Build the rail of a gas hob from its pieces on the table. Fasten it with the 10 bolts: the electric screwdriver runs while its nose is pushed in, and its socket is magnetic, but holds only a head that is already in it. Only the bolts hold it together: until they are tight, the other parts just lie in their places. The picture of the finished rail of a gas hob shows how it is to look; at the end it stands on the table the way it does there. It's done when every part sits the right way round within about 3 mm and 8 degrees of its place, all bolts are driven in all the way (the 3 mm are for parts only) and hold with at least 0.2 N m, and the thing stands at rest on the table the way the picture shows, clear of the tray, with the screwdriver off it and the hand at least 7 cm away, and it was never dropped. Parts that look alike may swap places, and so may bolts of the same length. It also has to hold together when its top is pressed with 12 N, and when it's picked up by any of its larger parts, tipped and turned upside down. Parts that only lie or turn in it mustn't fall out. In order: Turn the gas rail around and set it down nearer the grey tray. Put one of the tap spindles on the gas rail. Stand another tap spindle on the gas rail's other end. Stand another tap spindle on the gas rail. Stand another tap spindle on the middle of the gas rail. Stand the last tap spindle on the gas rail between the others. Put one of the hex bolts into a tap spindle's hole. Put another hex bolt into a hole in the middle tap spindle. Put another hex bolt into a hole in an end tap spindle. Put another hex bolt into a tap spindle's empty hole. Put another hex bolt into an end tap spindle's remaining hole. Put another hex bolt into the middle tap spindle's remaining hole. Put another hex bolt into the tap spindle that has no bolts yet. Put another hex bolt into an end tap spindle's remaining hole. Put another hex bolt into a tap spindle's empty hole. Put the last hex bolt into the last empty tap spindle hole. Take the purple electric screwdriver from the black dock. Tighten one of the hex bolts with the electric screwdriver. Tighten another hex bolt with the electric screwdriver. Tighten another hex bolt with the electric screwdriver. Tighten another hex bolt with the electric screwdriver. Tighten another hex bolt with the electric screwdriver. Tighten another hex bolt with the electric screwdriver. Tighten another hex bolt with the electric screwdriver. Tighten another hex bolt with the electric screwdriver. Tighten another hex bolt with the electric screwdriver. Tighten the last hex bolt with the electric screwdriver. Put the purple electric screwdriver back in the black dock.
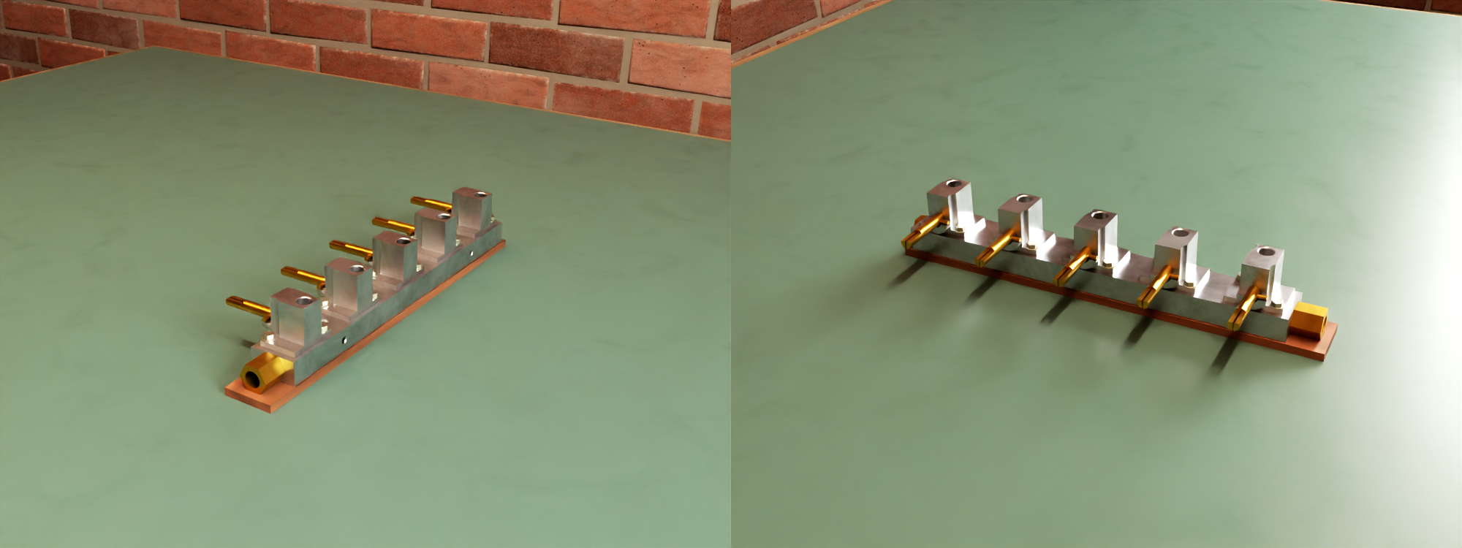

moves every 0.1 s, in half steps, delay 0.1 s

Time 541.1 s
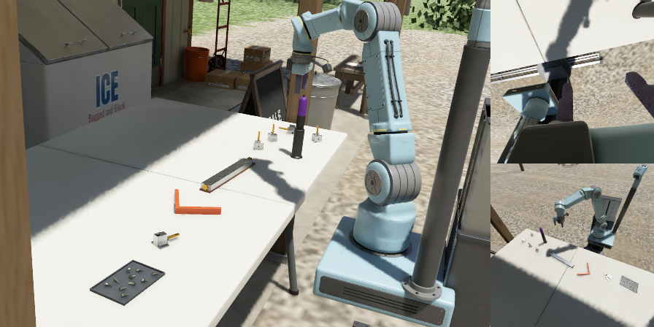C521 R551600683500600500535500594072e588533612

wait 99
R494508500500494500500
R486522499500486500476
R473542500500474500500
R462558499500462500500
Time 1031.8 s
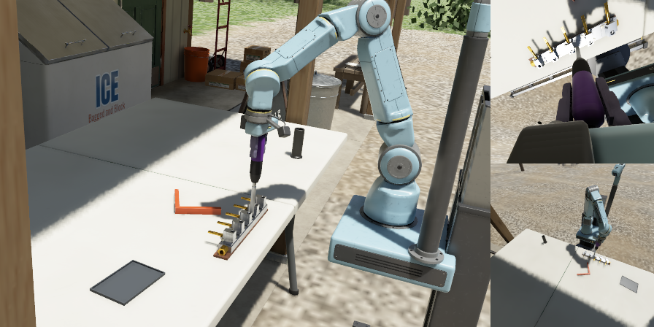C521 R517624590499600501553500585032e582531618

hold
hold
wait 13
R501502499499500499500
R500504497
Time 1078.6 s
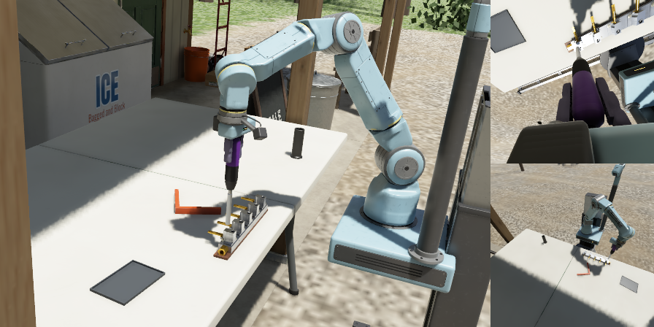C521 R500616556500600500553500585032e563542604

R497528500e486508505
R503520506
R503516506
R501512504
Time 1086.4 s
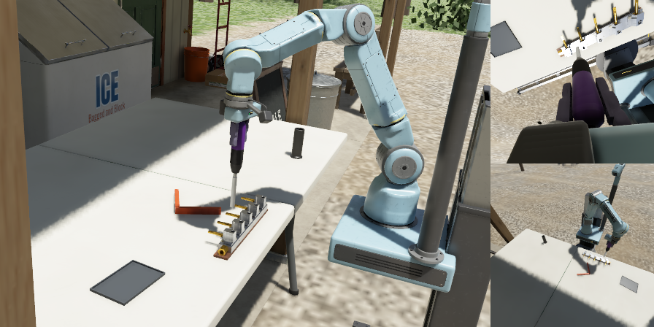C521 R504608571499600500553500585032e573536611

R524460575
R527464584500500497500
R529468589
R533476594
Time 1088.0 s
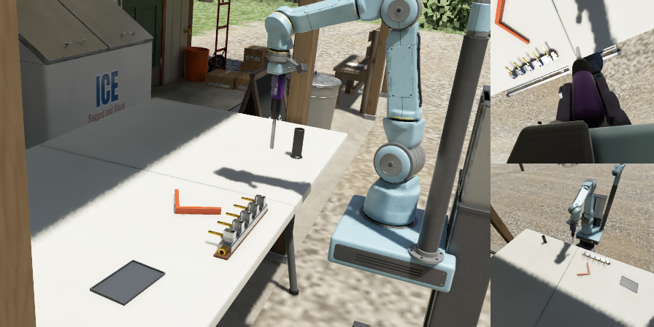C521 R532595654500600500553500585032e605525623

R536498602
R536498600
R536498600e495510542
R536496602
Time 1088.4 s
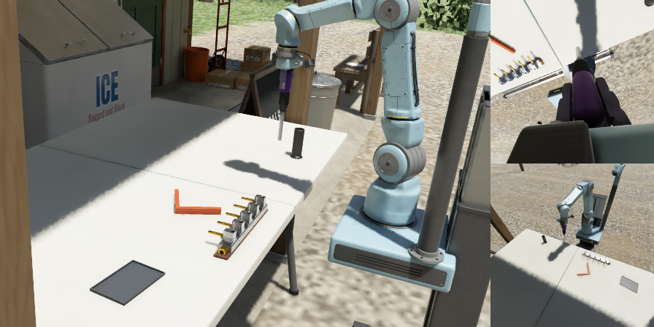C521 R540596679500600500553500585032e603527631

R535496605
R531500601
R531504601
R536508602
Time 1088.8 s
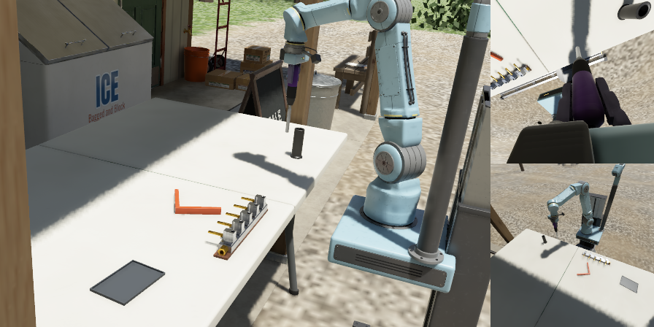C521 R547596701500600500553500585032e601530643

R537510601
R536510600
R532510595501500501500
R532512595
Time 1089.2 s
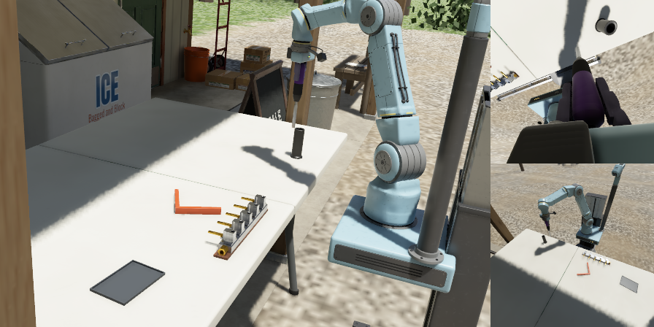C521 R554598721500600500553500585032e599534653

R532514592
R530528581
R525546564
R514564536
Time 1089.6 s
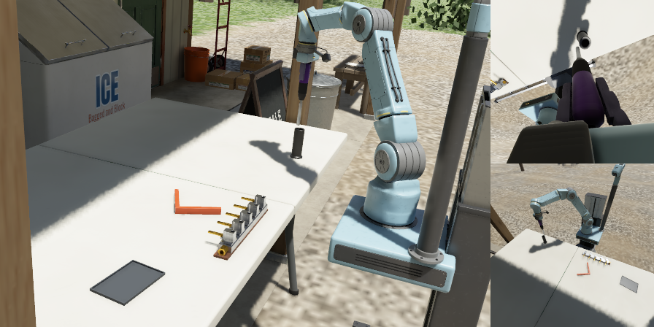C521 R561603742499600500553500585032e597544670

R501574510
R497574497
R499566499
R500552500
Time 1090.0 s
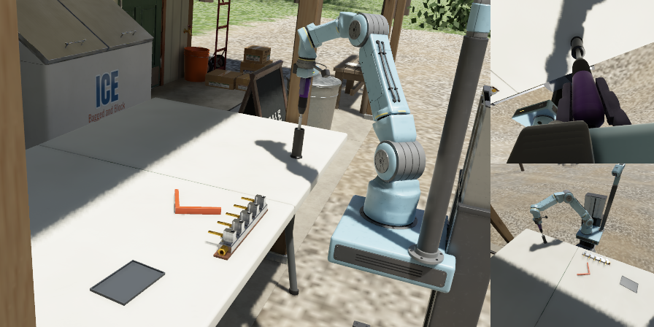C521 R562617745499600500553500585032e597546673

R501540499
R501526499
R501518499
R500514500
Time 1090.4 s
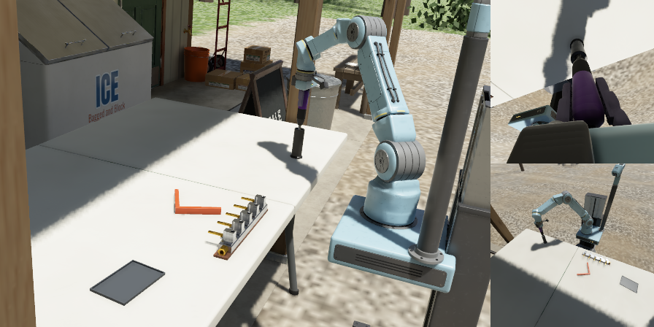C521 R562627745499600500553500585032e596548675

R499512499
hold
hold
hold
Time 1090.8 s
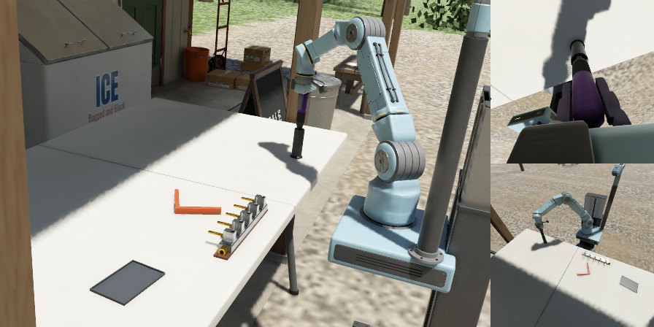C521 R562630745499600500553500585032e596549676

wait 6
R503504500
R503508500501500499500
R501510499
R499508499
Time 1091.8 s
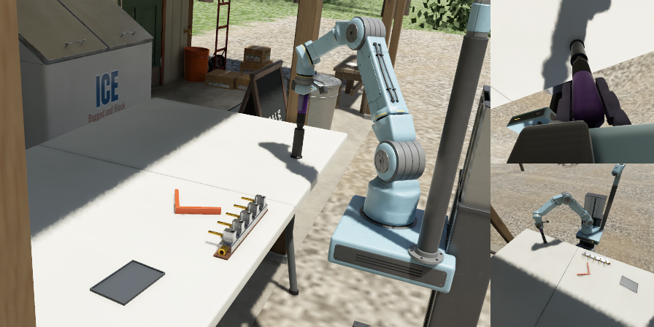C521 R563631745499600501553500585032e596549676

R500508500
R500506500
hold
hold
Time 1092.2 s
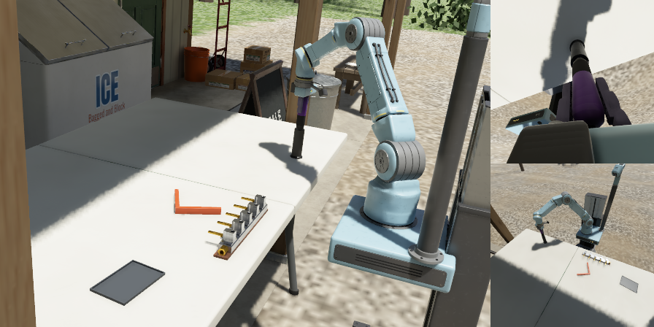C521 R562633744499600501553500585032e595549676

hold
hold
hold
R501500501500500500515
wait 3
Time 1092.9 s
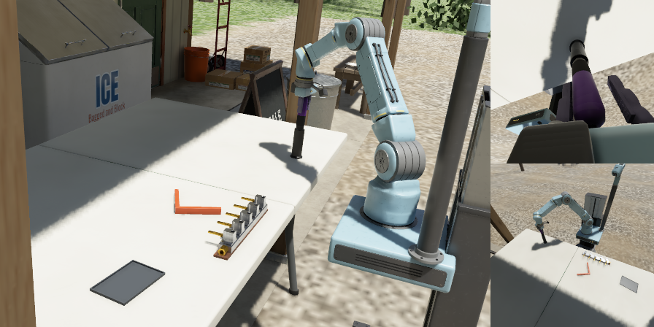C521 R563633745499600501553500585047e595550676

R499500499
R496498493
R492498488
R495498491
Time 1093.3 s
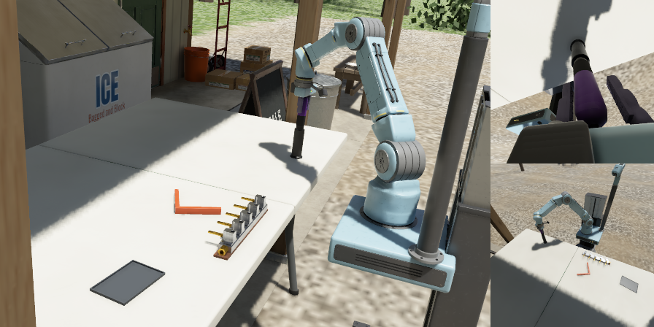C521 R562633744499600501553500585048e595549676

hold
hold
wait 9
R500492500
R500482500
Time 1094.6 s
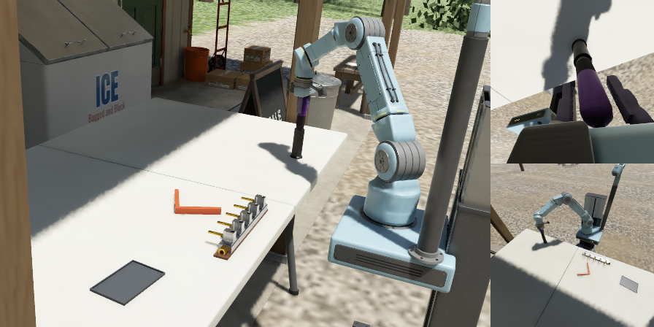C521 R562633743499600501553500585048e595549675

R500468500
R500456500
R500444500
R501436499
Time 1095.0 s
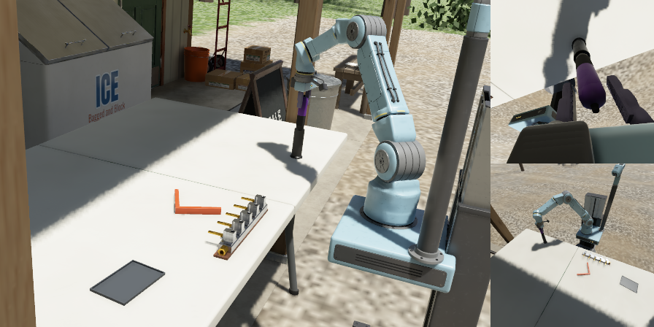C521 R562626743499600501553500585048e596547674

R501436499
R500438500
R499450501
R499462501
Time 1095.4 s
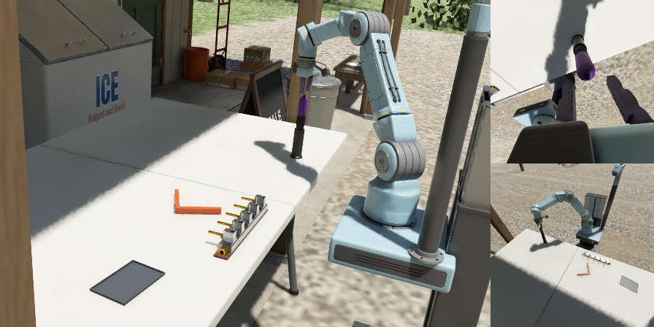C521 R562612743499600501553500585048e597544670

R500476500
R500484500
hold
hold
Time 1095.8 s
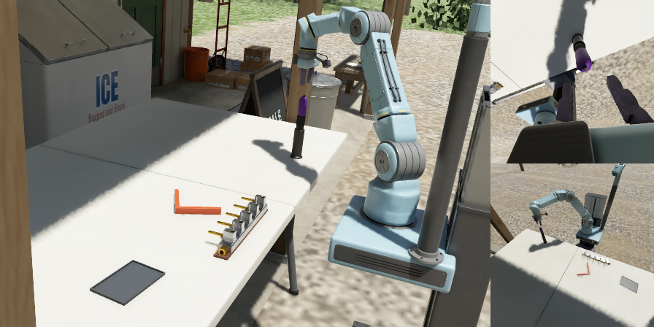C521 R562606743499600501553500585048e597544669

hold
hold
hold
hold
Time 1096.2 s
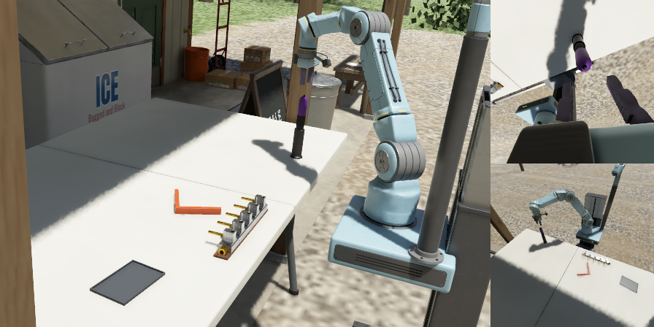C521 R562606743499600501553500585048e597544669

hold
hold
hold
hold
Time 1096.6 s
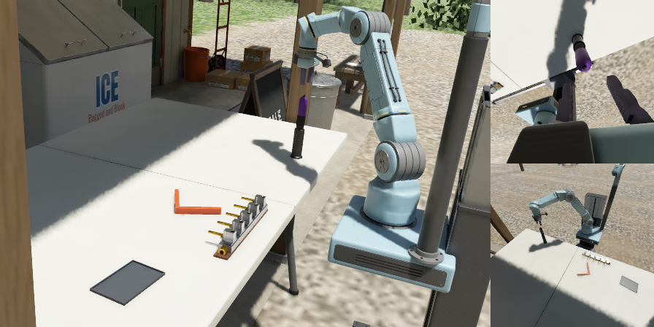C521 R562606743499600501553500585048e597544669

done
